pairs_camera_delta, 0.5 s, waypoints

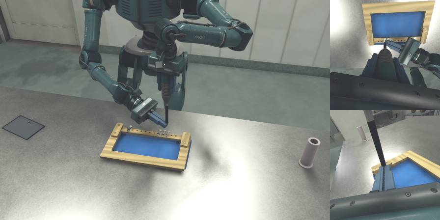R -3 52 1172, 80 54 -26, -55 50 -67, 2. L 5 -75 1065, 1 79 61, -89 -28 37, 35. Base. Camera 832, 0 -80 -61

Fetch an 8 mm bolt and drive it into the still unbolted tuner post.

R: position x=+0 y=-1 z=+0 rotation rx=+0.0 ry=+0.1 rz=-0.1 grip=-2 | L: position x=-1 y=-1 z=+1 rotation rx=+0.2 ry=+16.7 rz=+12.9 grip=-35 | base forward=+0 left=+0 turn_left=+0.0
